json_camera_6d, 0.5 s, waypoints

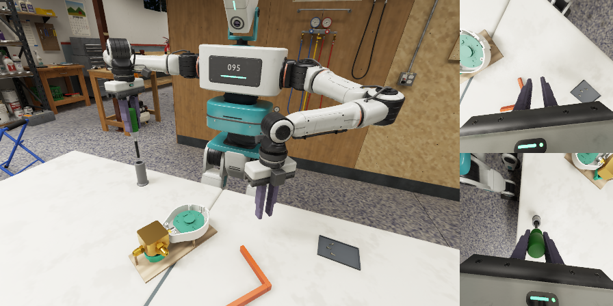R -357 -97 787, -4 89 46, -34 42 -84, 34. L 98 170 614, -4 89 45, 91 -15 38, 23. Base. Camera 540, 4 -89 -45
{"right": {"position": [-0.357, -0.097, 0.787], "rotation": [0.941, 0.186, -0.284, -0.337, 0.419, -0.843], "gripper": 0.034}, "left": {"position": [0.098, 0.170, 0.614], "rotation": [-0.406, -0.430, 0.806, 0.913, -0.148, 0.381], "gripper": 0.023}, "base": [0.000, 0.000, 0.000]}

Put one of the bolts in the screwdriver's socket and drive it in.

{"right": {"position": [-0.357, -0.098, 0.787], "rotation": [0.941, 0.183, -0.285, -0.337, 0.419, -0.843], "gripper": 0.000}, "left": {"position": [0.212, 0.185, 0.610], "rotation": [-0.878, -0.252, 0.407, 0.477, -0.379, 0.793], "gripper": 0.015}, "base": [0.000, 0.000, -0.001]}
